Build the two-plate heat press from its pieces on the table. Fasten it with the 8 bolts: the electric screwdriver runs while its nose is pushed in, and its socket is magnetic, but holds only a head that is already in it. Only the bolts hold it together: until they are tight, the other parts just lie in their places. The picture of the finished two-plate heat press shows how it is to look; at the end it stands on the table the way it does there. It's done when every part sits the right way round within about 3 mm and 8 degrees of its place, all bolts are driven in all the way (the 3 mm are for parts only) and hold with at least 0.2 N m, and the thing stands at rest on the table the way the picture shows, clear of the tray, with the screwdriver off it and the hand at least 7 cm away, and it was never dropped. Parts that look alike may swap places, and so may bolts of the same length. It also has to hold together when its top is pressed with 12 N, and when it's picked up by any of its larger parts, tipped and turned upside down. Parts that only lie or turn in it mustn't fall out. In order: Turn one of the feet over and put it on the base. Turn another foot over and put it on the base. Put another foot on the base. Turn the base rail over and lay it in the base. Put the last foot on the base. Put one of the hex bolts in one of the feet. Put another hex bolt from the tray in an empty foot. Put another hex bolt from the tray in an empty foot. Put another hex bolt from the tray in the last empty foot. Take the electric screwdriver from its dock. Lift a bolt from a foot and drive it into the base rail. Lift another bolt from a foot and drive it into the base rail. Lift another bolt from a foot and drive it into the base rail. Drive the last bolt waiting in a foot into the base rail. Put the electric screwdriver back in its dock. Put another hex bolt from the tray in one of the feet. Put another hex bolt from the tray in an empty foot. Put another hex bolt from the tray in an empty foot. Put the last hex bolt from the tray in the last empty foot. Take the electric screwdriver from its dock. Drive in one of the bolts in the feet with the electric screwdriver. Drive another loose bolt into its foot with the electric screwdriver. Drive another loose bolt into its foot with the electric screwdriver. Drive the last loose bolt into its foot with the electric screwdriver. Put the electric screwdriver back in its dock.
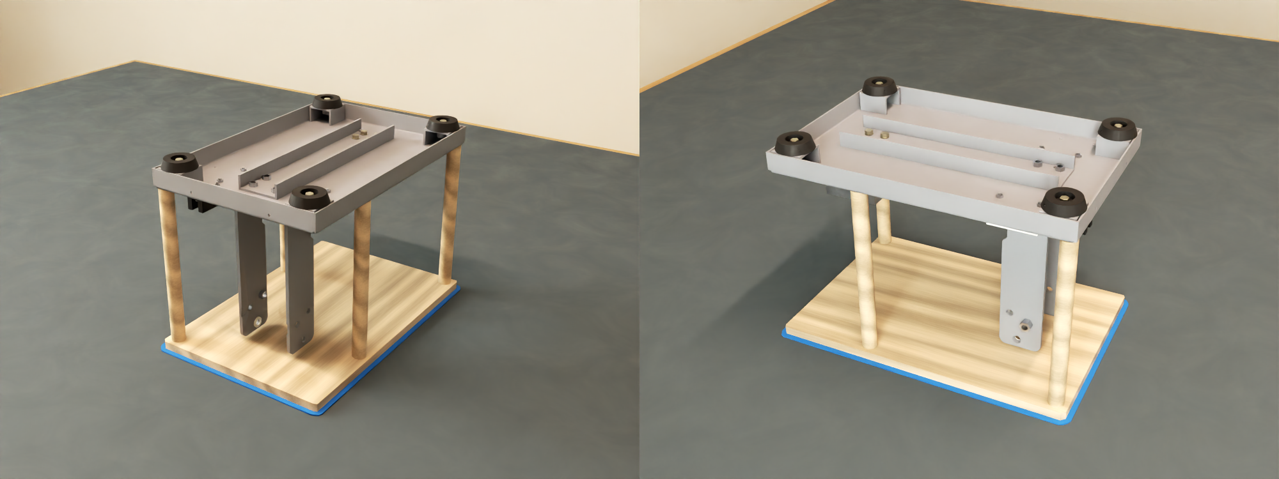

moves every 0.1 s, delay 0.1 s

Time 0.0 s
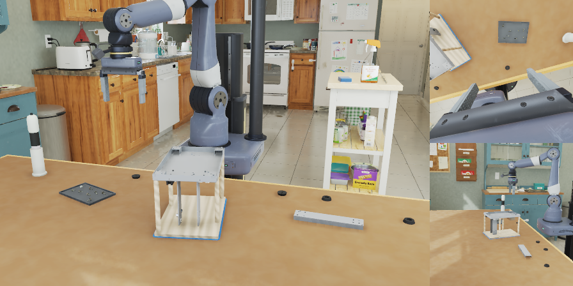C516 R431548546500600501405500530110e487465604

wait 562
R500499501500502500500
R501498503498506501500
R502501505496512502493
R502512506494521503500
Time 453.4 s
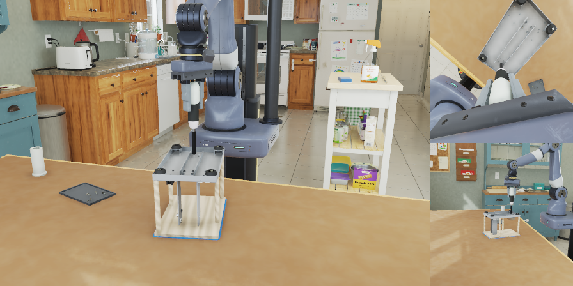C516 R485547512499600501433500426035e502450585

hold
hold
hold
hold
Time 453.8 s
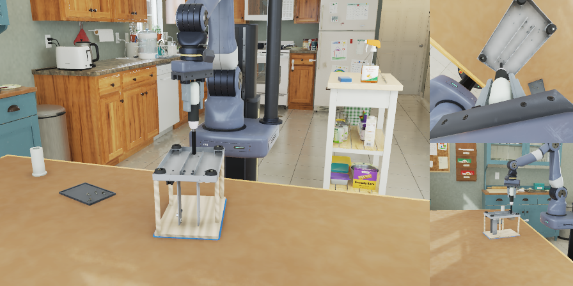C516 R485547512499600501433501426035e502450585

hold
hold
hold
hold
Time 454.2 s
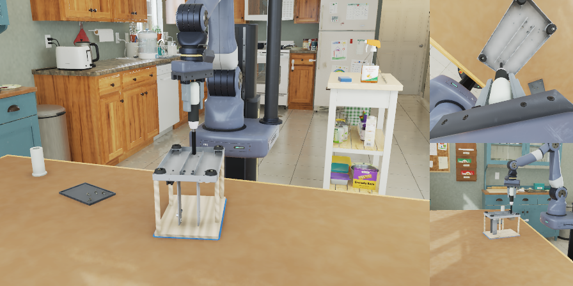C516 R485547512499600501433501426035e502450585

hold
hold
R499504500
hold
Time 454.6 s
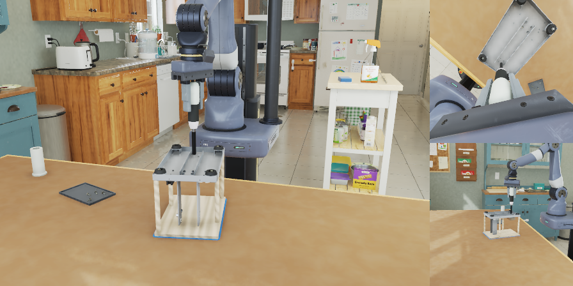C516 R485547512500600501433501426035e502450585

R500504500
hold
R500504500
hold
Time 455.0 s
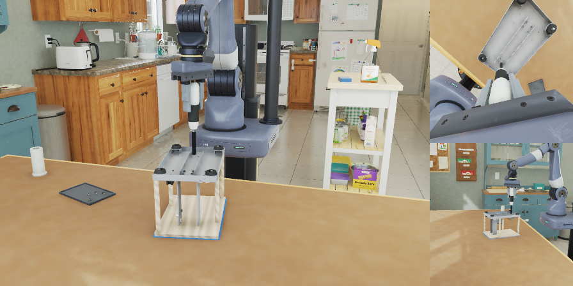C516 R485548512499600501433501426035e502450584

hold
hold
R500504500
hold
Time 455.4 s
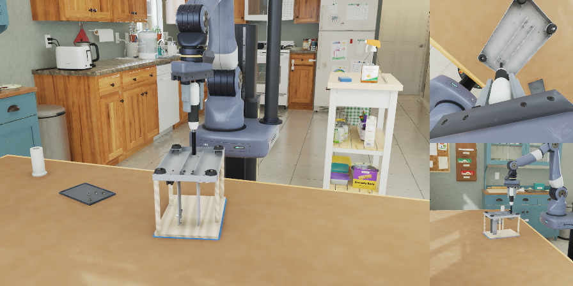C516 R485548512499600502433501426035e502450584

hold
hold
hold
hold
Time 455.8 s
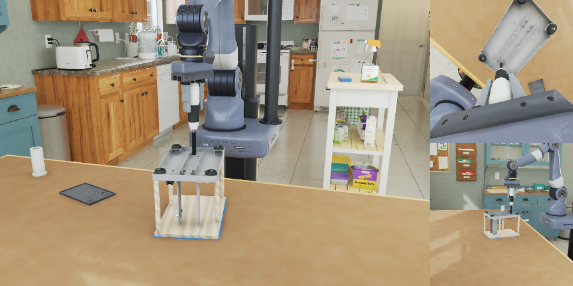C516 R485548512499600501434500425035e502450584

hold
hold
hold
hold
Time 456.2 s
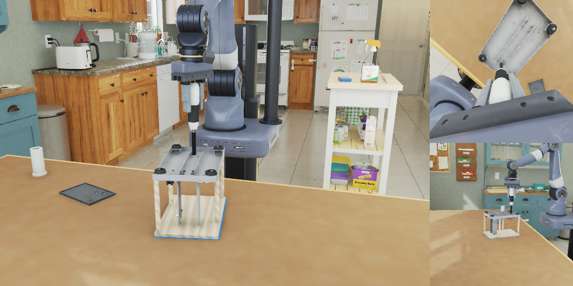C516 R485548512499600501433501426035e502450584

hold
hold
hold
hold
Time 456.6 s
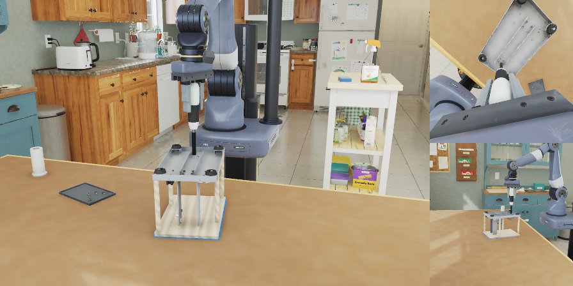C516 R485548512499600501433501426035e502450584

hold
hold
hold
hold
